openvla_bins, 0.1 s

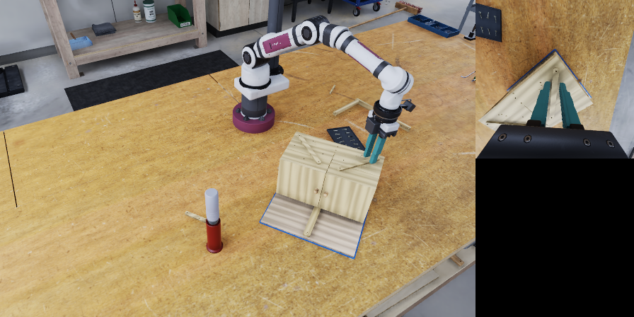R 384 -7 1054, -3 75 66, 34 63 -70, 19. Camera 880, 1 -74 -67

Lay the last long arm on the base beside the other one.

131 128 128 129 129 127 21
